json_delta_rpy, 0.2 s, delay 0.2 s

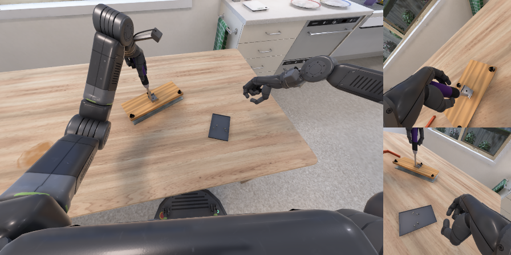R 481 -271 155, -13 28 -95, 87 49 2, 2, tips 17 35 106, 18 59 107, 6 43 74, -10 40 66, -22 39 60. L 603 172 210, -8 4 -100, -99 -12 8, 33, tips 14 -23 125, 24 -71 125, 7 -71 126, -10 -40 66, -21 -40 59. Base. Head -3 53. Camera 109 -6 555, 53 -3 -85, -6 -100 0

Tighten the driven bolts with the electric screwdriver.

{"right": {"grip": 0.01}}
